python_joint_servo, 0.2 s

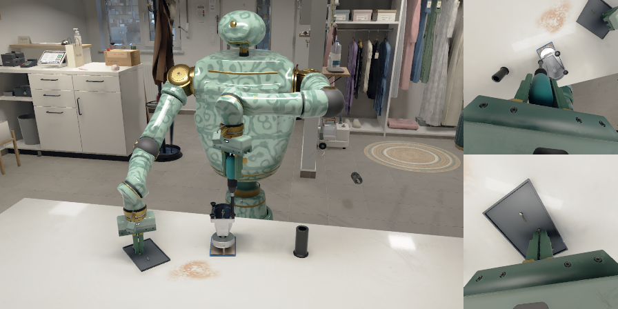R joints 47 18 -33 61 69 -110 -156, 555 -248 15, 0 0 -100, 48 -87 0, 2. L joints 98 16 -88 89 128 -113 80, 483 36 270, 0 0 -100, -50 -87 0, 34. Torso joints 342. Base. Camera 1554 244 735, -92 -18 -35, -19 98 0
right.servo_j([0.815, 0.307, -0.569, 1.061, 1.197, -1.919, -2.723])
right.gripper.move(0.002)
left.servo_j([1.705, 0.282, -1.540, 1.547, 2.232, -1.968, 1.390])
left.gripper.move(0.034)
torso.move(0.342)
base.move(0.000, 0.000, 0.000)

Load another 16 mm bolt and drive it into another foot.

right.servo_j([0.815, 0.307, -0.569, 1.060, 1.196, -1.918, -2.724])
right.gripper.move(0.000)
left.servo_j([1.704, 0.292, -1.537, 1.561, 2.224, -1.964, 1.392])
left.gripper.move(0.024)
